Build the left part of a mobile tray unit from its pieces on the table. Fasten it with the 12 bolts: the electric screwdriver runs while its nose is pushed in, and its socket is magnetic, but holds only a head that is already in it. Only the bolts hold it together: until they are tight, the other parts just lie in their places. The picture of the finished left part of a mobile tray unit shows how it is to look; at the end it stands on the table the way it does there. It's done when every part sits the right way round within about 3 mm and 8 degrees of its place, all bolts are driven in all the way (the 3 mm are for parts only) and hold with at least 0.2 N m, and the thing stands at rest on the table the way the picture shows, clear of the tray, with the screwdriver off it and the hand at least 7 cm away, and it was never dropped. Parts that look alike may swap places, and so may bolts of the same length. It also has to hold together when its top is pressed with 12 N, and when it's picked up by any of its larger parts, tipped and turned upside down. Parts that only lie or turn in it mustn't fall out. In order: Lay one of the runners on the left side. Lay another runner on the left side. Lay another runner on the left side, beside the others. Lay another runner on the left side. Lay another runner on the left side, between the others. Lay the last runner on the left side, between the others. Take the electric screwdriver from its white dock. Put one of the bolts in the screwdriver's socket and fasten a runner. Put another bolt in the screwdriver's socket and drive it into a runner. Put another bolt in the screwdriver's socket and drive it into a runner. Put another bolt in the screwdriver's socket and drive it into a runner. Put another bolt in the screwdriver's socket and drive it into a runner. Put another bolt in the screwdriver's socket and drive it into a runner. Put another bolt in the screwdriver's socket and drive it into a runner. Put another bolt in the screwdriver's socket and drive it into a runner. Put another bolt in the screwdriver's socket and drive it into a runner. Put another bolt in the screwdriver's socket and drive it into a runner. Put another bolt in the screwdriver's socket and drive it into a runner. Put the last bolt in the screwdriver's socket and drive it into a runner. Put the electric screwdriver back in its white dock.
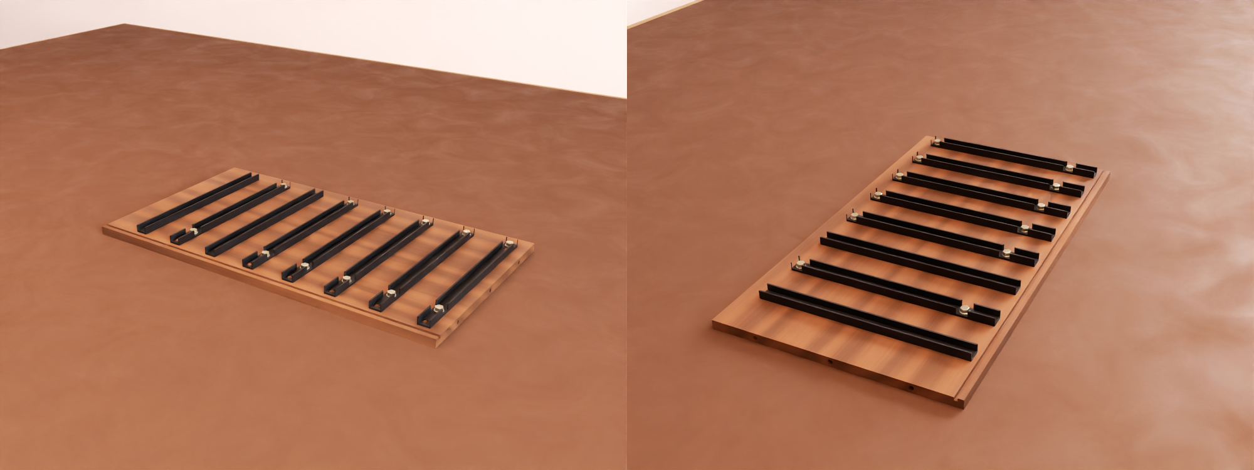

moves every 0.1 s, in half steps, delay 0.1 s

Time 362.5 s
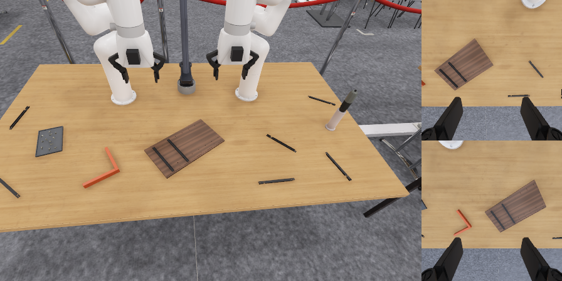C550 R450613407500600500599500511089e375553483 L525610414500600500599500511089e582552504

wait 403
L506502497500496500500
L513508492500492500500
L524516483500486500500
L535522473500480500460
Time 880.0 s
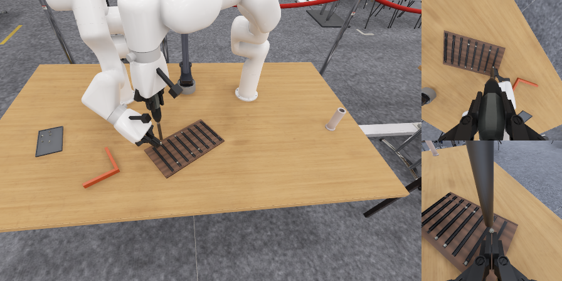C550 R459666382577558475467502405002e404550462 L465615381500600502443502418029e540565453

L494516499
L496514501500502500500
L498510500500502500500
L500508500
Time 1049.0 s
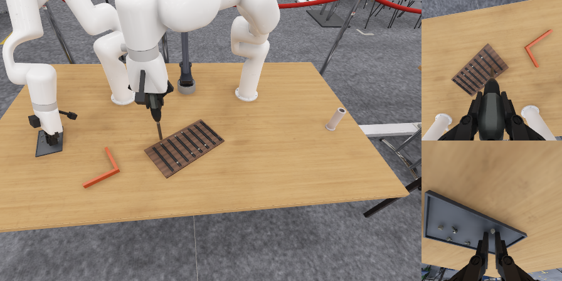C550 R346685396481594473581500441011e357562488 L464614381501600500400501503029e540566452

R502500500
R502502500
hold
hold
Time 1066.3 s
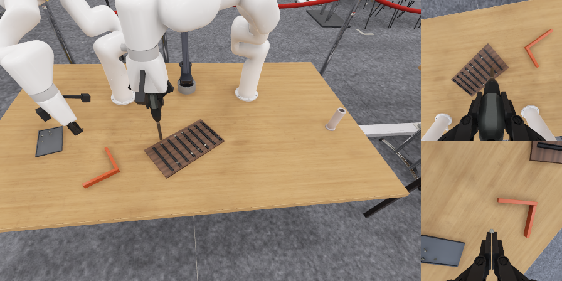C550 R391656387526597500562483424002e352565484 L464614381501600500400501503029e540566452

R608496476524512471500
R608506476524512471500
R608514476525512473500
R606526478525510473500
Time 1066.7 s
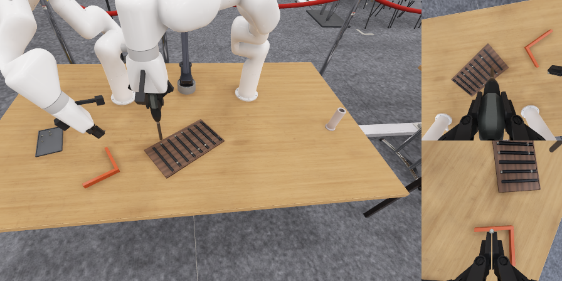C550 R414655382545588513552486416002e351567466 L464614381501600500400501503029e540566452

R606534478525510473500
R600540479525512475500
R598540481525510477500
R593536488524508479500
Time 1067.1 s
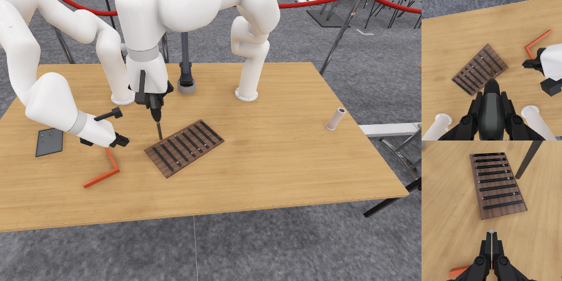C550 R436662377562574525544493410002e349577445 L464614381501600500400501503029e540566452

R592530496520506481500
R583518506513504488500
R568506510507504493500
R552498514
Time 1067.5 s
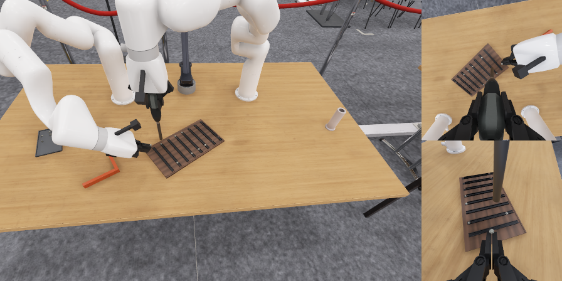C550 R454667377571563532541500409002e351586433 L464614381501600500400501503029e540566452

R534494512502502498500
R517494506
R509496505
hold
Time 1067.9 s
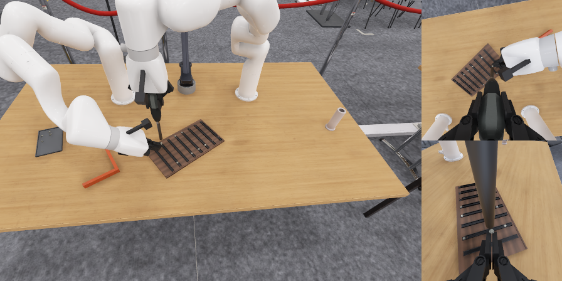C550 R460666379572561532540501408002e352586432 L464614381501600500400501503029e540566452

hold
hold
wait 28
L500500500
L502504500500496500500
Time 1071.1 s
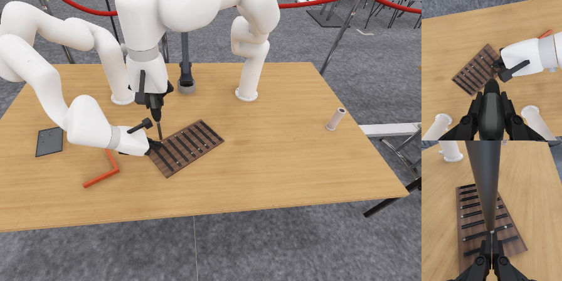C550 R461665379572561532540501408002e352586432 L464614381501600500400501503029e540566452

L502510500500492500500
L504512498500490500500
L502514498500490500500
L502510498
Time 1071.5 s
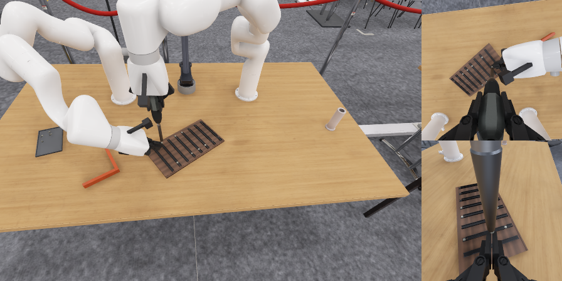C550 R461665379572561532540501408002e352586432 L465617380501600501400501496029e541565453

L500508500
L500506500
L498504500500498500500
L498502500500492500500
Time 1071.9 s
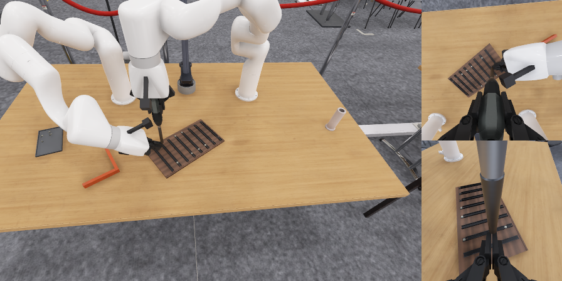C550 R460666379572561532540501408002e352586432 L465619380501600500400501495029e541565453

L500502500500488498500
R500498500 L500502500500484500500
L500502500500484500500
L500502500500484500500
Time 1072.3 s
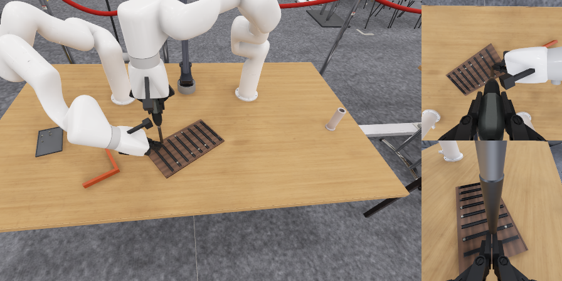C550 R460666379572561532540501408002e352586432 L464619380501600501401501485029e541565453

L500502502500486500500
hold
hold
L500504500
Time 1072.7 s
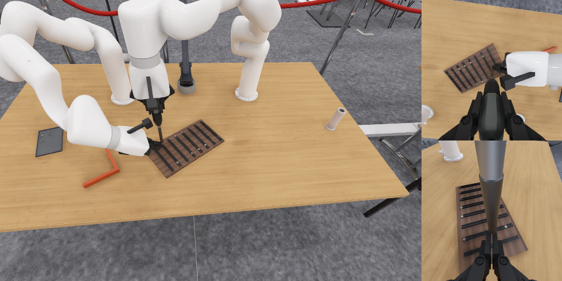C550 R461666379572562532540501408002e352586432 L465619380501600500402501478029e541565453

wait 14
L500502500
L500496502
L500492502500504500500
L500494502500518500500
L500496500500528500500
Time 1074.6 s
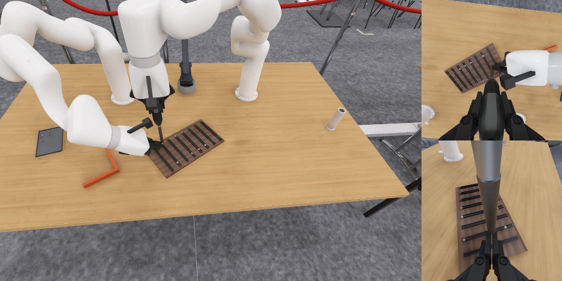C550 R461665379572561532540501408002e352586433 L465618381502600500401502484029e541565453

L500500498
L500502498500506500500
L500502500
L500502500500496500500
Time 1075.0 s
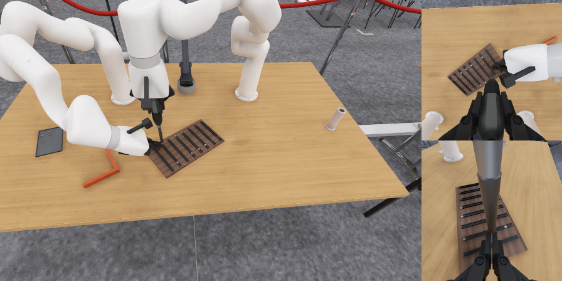C550 R460666379572561532540501408002e352586432 L465619380501600500400502492029e541565453

L500502500500486500500
L500502500500478500500
L500502500500474500500
L500504500500474500500
